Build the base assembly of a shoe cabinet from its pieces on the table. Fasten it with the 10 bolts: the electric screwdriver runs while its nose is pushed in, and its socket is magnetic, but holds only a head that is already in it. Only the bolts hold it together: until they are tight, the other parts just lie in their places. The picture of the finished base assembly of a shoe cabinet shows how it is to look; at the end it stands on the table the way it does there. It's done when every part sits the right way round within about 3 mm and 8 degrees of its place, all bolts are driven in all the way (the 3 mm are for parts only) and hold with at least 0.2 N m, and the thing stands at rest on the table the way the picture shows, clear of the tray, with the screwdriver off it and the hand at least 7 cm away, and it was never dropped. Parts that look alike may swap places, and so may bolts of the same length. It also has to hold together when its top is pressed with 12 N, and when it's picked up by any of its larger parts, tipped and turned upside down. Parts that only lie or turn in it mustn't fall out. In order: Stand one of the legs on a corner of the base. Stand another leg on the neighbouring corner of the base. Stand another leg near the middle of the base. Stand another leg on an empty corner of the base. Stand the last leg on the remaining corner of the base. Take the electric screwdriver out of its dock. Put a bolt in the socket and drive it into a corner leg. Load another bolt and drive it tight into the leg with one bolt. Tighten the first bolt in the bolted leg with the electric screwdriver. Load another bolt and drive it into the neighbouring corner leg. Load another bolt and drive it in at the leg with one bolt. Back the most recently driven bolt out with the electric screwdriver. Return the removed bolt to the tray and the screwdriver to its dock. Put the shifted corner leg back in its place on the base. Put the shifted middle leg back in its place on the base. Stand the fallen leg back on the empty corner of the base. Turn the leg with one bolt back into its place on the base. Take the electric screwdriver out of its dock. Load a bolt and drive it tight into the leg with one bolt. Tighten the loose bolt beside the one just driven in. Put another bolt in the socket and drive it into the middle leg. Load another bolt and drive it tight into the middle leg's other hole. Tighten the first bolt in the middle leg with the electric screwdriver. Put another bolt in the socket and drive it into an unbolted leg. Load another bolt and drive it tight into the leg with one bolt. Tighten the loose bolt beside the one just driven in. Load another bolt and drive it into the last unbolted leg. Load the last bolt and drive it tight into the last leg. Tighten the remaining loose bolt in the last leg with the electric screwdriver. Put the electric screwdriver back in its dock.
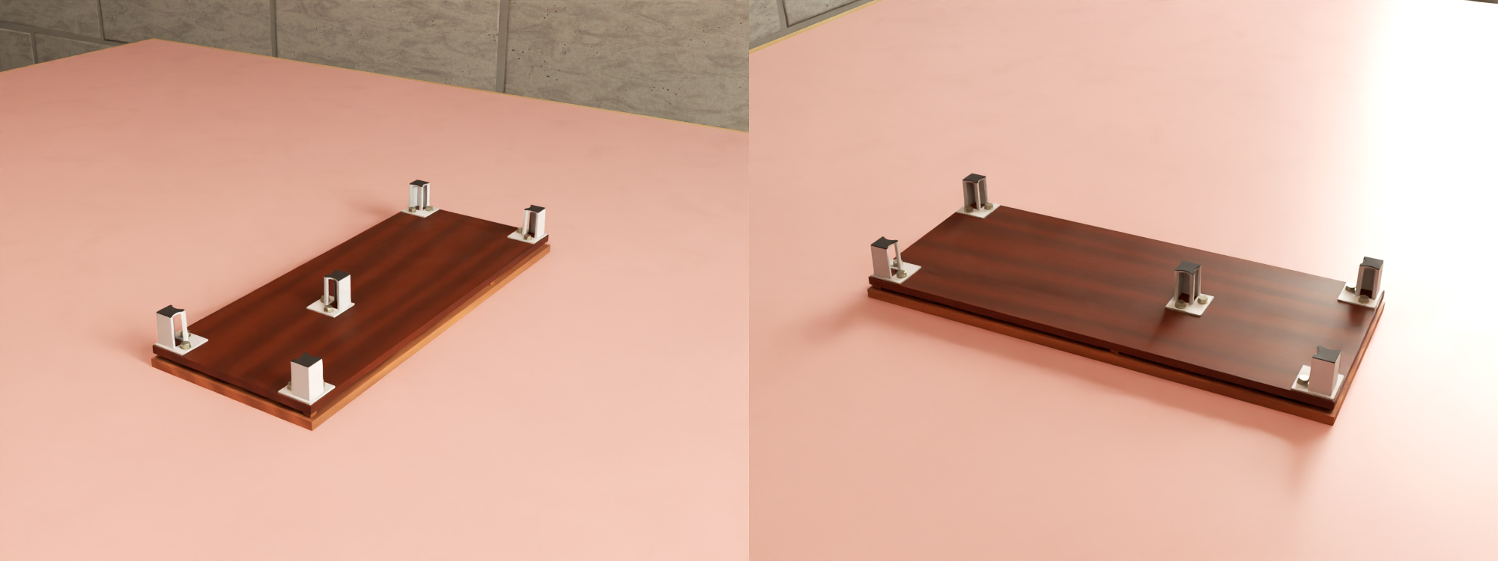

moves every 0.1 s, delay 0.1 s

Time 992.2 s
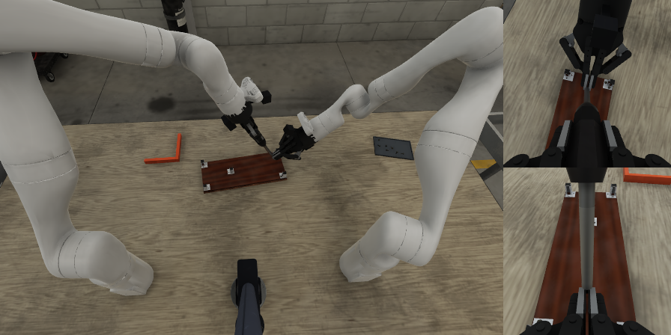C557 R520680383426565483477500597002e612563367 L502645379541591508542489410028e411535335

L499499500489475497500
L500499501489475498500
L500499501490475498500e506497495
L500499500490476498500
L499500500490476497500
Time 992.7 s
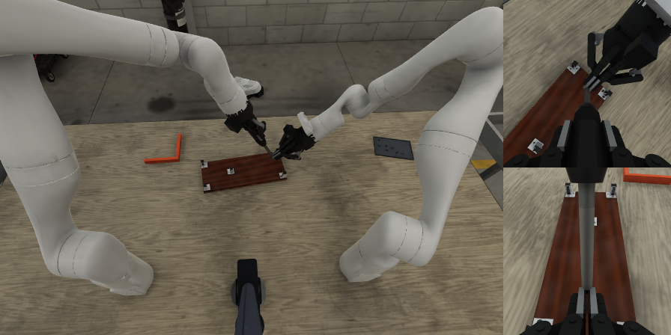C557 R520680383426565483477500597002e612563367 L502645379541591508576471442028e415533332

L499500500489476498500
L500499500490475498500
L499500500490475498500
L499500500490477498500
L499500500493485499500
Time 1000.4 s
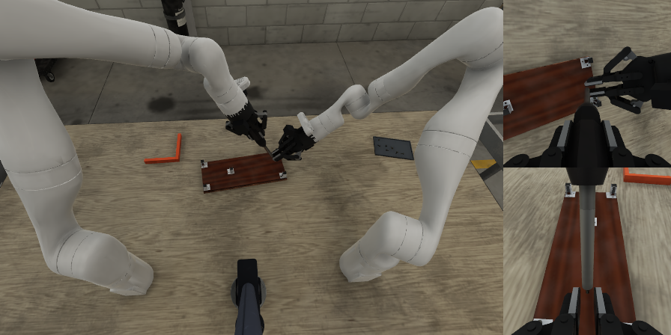C557 R520680383426565483477500597013e612563367 L502645379541591509591459497028e420532328

R508497501500500501500 L499493500
R511498501499500504500 L502492503499499502500
R513502498498500507500 L508492507498499505500
R513508497498500509500 L515494510497499509500
R511513497498500509500 L520497514497498512500
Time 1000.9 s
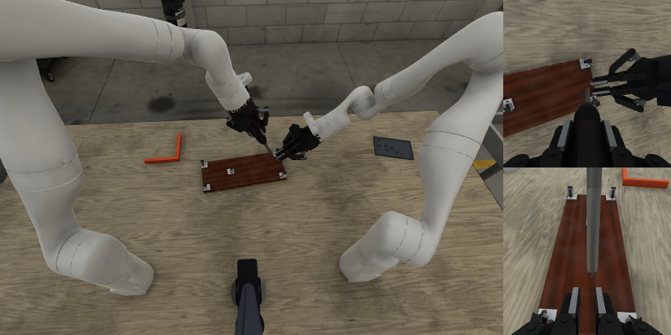C557 R525679383423561482477500597013e618566366 L503643380538592508592462499028e422532328

R507518496498500507500 L524500516497498513500
R504519497499500506500 L526502517497498513500
R501516497 L526502516497498512500
R500513499 L525502514497498512500
R500509500e496505505 L522504513498498511500
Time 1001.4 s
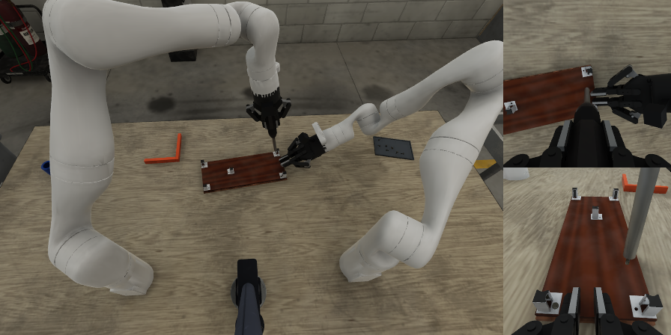C557 R528688382416550481477499597013e630582370 L515642388517599503599483504028e444543338

R501506501 L519508511499498509500
R500502501 L514511508499499506500
L509511505499500504500
L504509502500500502500
L501507500
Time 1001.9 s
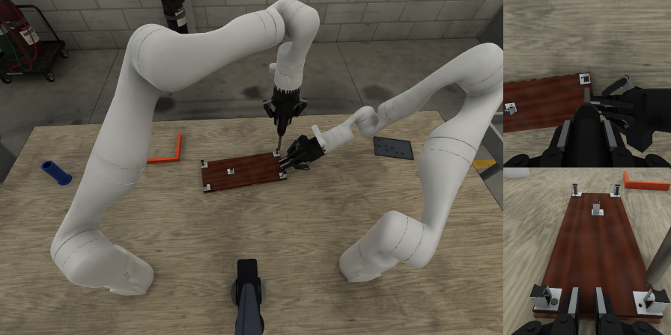C557 R528690381416550480477499597013e629584372 L524646393502600500600498506028e462558345

L500504500
hold
hold
hold
hold
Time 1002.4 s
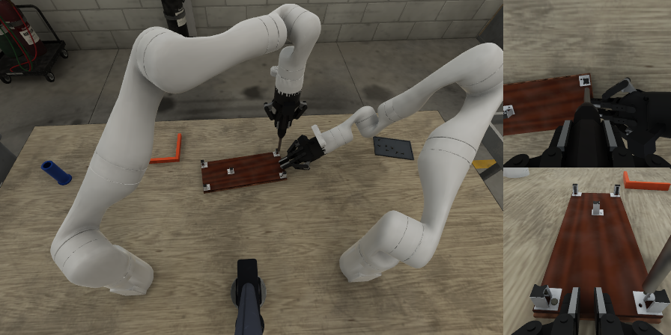C557 R528690381416550480477499597013e629584372 L524648394501600500600499506028e462558346

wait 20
L500500500
L500502500
L500505500
L500508500
L500508501
L499508502
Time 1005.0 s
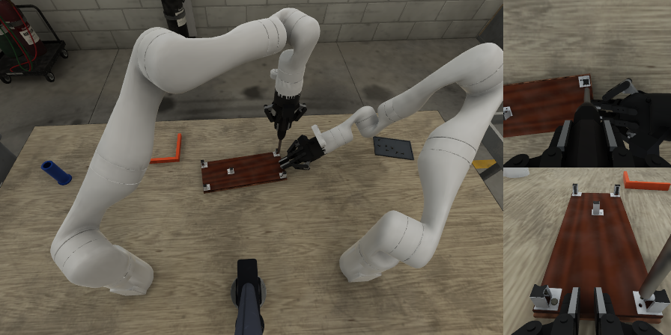C557 R528690381416550480477499597013e629584372 L524652394501600500600499506028e463559346

L499506502
L500506501
hold
L500501500
L500501501
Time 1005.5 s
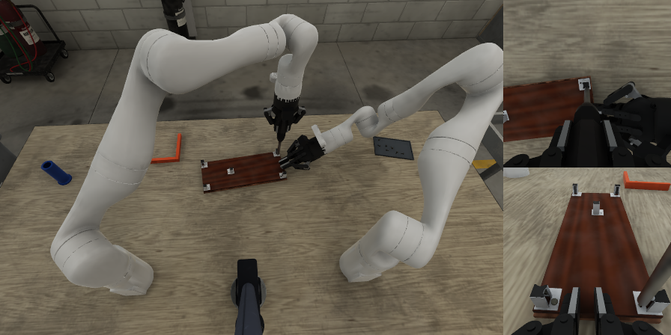C557 R528690381416550480477499597013e629584372 L524654394501600500600499506028e463560347

L500501501
L499501500
L499501500
L500500501
L501499502
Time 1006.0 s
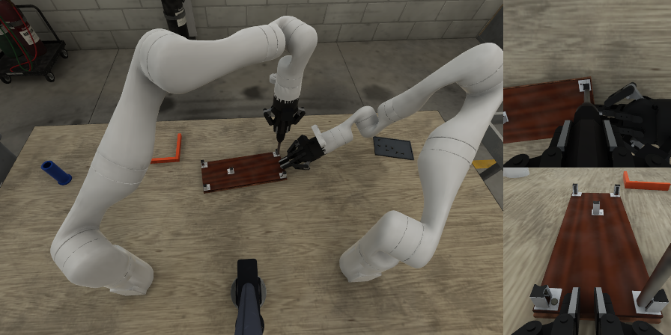C557 R528690381416550480477499597013e629584372 L524655394501600500600499506028e463560347

L500499502
hold
L499500500
L499499499
L500499499
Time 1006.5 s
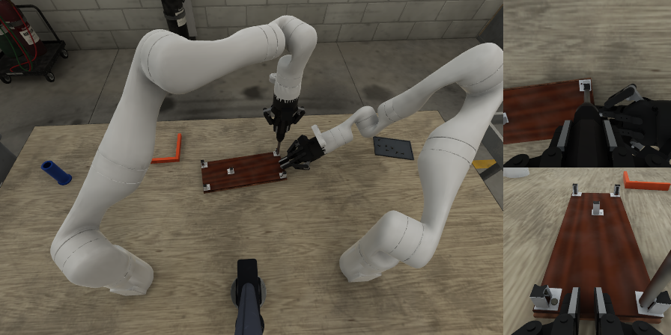C557 R528690381416550480477499597013e629584372 L524655395501600500600499506028e463560347

hold
hold
L500500500
L500501500
L500501499
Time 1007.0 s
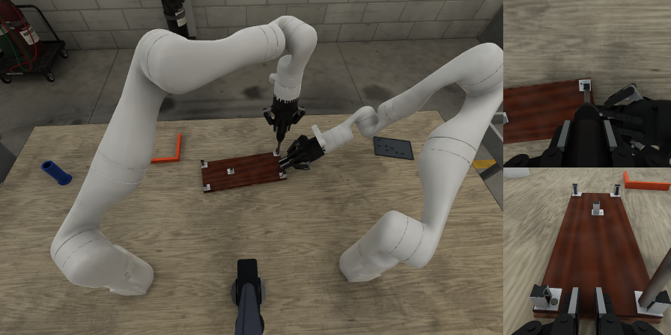C557 R528690381416550480477499597013e629584372 L524655395501600500600499506028e463560347

L501501499
hold
hold
L500500500
hold
hold
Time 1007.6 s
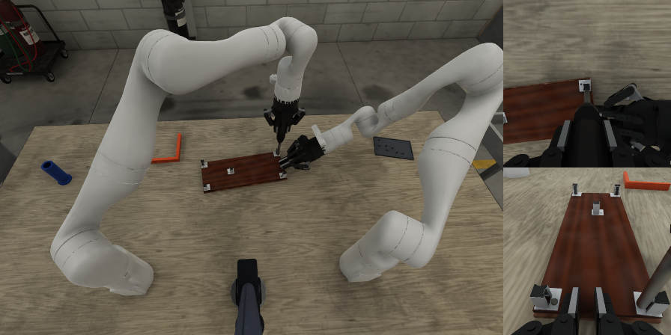C557 R528690381416550480477499597013e629584372 L524656394501600500600499506028e463560347

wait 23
L500500500
L499503500
L499505499
L498507499
L498508499
hold
hold
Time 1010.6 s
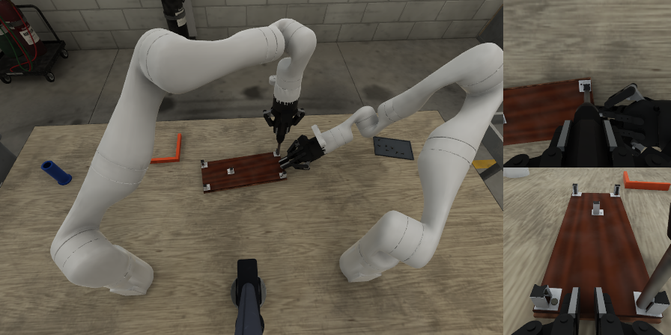C557 R528690381416550480477499597013e629584372 L524657394502600500600498506028e462560347

hold
hold
L499506499
L500506499
hold
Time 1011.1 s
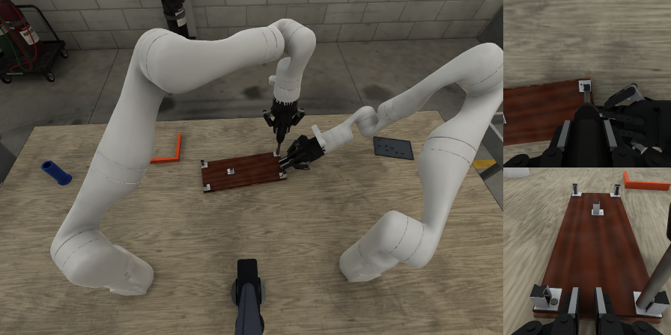C557 R528690381416550480477499597013e629584372 L524657394502600500600498506028e462560347

hold
hold
L499506500
hold
hold
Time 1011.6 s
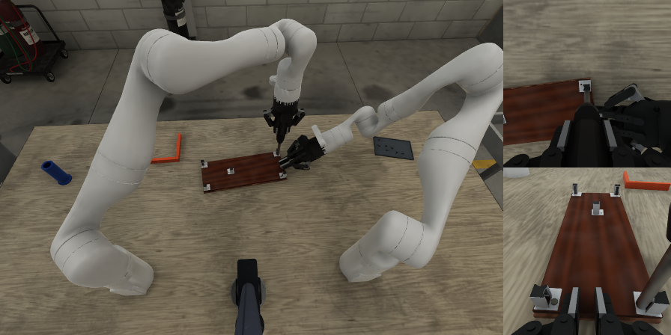C557 R528690381416550480477499597013e629584372 L524657394501600500600499506028e463560347

hold
L499505499
L500502500
L501499500
L501500500
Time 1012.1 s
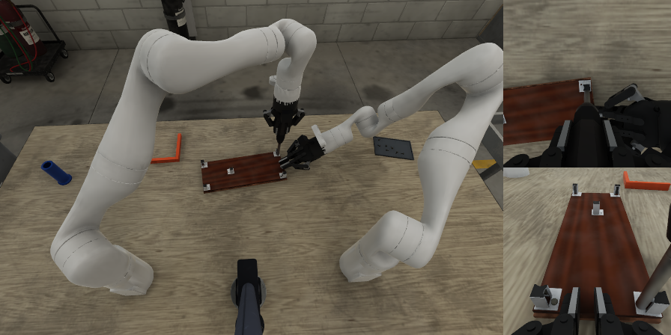C557 R528690381416550480477499597013e629584372 L524657394501600500600499506028e463561347

L500500500
hold
hold
hold
hold
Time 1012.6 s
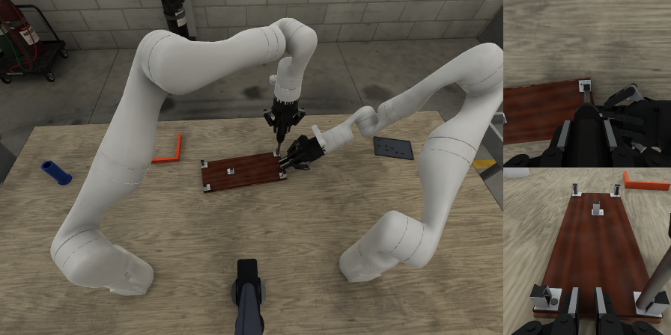C557 R528690381416550480477499597013e629584372 L524656394501600500600499506028e463561347

hold
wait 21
L500499500
L500497500
L500494499
L500491499
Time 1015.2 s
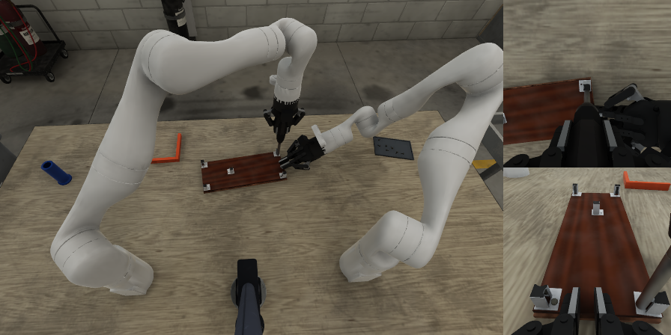C557 R528690381416550480477499597013e629584372 L524656394501600500600499506028e463560347

L501486498
R501500501 L501487498
R502498501 L500488497
R504493502 L500488498
R507487502 L501490500
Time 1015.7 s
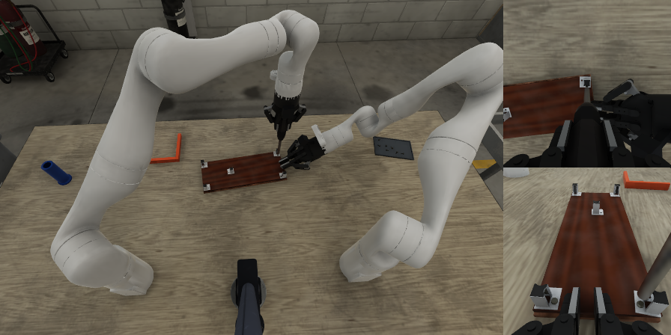C557 R529689382416550481477499597013e629582371 L524650393501600500600499506028e462558345

R514484503500500499500 L501494500
R523484505502499498500
R532487508505497495496
R539491509508495493500
R545495511511493491500
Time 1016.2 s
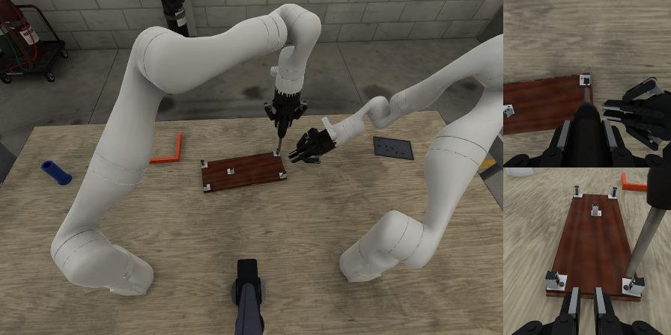C557 R538682384418554481475496597011e630573365 L524648393501600500600499506028e462558345

R552499514513492488500
R553499515513491486500
R555499517513490486500e489477486
R554499516513488486500
R554499515512488486500
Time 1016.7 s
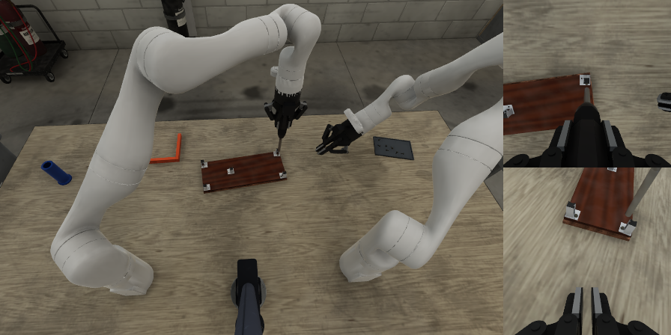C557 R568681392437576486457481588008e627558354 L524648393501600500600499506028e463558345

R554499514511488485500
R555500516511488485500
R555501516510487485500
R556502515509487484500
R555500515509486484500e491493498
